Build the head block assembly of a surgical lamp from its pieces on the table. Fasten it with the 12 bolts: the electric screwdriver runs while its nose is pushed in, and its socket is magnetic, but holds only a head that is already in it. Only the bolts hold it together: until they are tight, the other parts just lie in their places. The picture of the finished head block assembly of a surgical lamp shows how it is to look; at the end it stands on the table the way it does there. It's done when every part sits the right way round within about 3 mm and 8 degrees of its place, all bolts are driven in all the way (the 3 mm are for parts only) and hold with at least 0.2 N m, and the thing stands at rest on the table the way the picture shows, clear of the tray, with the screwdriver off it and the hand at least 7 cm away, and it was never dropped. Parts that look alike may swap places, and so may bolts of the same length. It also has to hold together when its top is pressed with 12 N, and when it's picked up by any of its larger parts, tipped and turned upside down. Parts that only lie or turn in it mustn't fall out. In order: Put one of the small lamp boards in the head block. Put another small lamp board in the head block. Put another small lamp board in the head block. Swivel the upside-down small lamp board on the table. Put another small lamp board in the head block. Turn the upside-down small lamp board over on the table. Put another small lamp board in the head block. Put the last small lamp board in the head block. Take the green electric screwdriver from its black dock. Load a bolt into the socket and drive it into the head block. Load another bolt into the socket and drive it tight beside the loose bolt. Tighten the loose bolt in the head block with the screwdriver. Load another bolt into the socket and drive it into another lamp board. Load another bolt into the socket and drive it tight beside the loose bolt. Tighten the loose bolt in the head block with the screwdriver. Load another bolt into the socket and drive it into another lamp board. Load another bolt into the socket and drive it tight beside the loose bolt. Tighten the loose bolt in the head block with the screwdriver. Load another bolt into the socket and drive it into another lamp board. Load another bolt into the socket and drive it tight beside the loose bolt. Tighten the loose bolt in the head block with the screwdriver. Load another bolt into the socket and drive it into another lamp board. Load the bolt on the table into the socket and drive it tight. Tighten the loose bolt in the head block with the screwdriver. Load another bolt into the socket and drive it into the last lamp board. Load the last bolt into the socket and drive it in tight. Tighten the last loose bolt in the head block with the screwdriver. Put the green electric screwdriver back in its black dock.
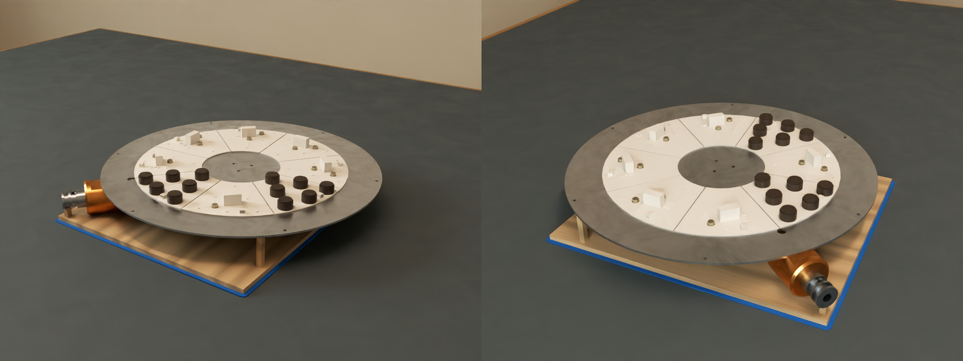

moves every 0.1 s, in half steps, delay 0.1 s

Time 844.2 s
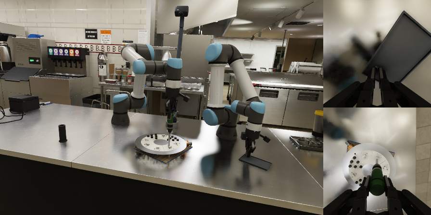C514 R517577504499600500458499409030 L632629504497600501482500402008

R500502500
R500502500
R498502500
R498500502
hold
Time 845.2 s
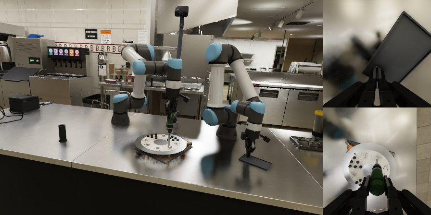C514 R517578504498600500458500409030 L632629504497600501483500402002

hold
R498500500
hold
R500500498
hold
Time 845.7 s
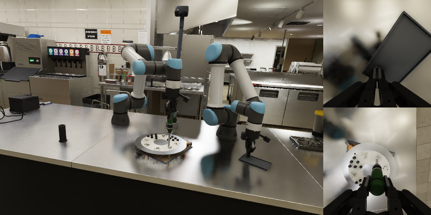C514 R517578504499600500458499409030 L632629504497600501483500402002

hold
hold
hold
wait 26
R500502500 L500488502
R500504500 L498468502
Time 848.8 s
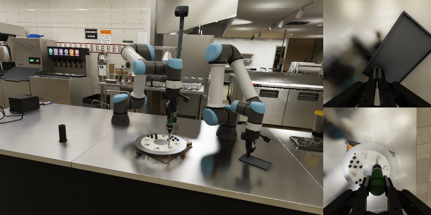C514 R517578504498600500458499409030 L632629504497600501482501402002

R502508500 L491448502503486507500
R502510500 L482436506508468512500
R502510500 L473446510512450519500
R500510500 L462466512519434525500
L458484513525426528500
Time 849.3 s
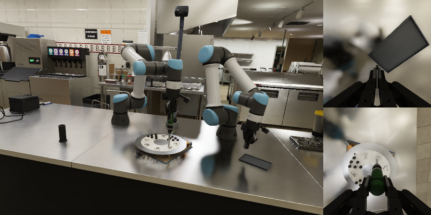C514 R518578504498600500458499409030 L627616506486599504511505401002

L456486515529426527500
L456486515534428524500
L458484513536430522500
L458484513540432523500
L457484511544432522500
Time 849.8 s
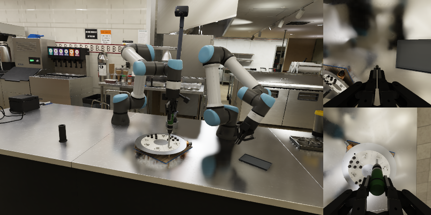C514 R517579504498600500458499409030 L615612510460591513566538435002

L459484511549434519500
L460484514553436518500
R500502500 L460486514555440518500
R500498500 L458486513558444517500
R500498500 L456484515562446516500
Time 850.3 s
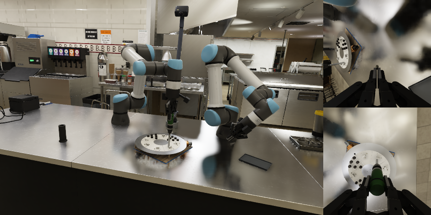C514 R517578504498600500458499409030 L604608513436574520576564505002

L458482515564450514500
L458482515569454513500
L458484515571456512500
L458484515573462512500
R500500500 L456484515576464510500
